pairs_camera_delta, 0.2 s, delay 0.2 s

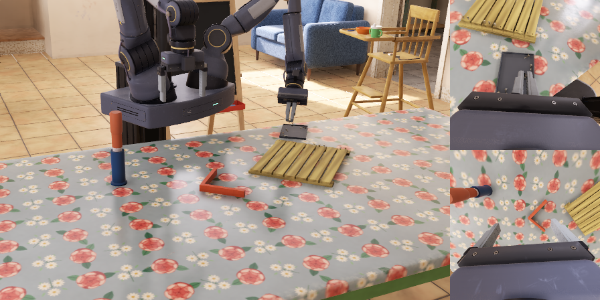R -117 -155 1587, -2 93 35, 87 -16 47, 110. L 241 -119 2113, -17 88 -45, -98 -9 19, 6. Base. Camera 1446, 2 -93 -36

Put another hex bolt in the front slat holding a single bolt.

R: position x=+0 y=+0 z=+0 rotation rx=+0.1 ry=+0.0 rz=-0.1 grip=+1 | L: position x=+6 y=-1 z=-58 rotation rx=+19.3 ry=+22.0 rz=-0.1 grip=-6 | base forward=+0 left=+0 turn_left=+0.0
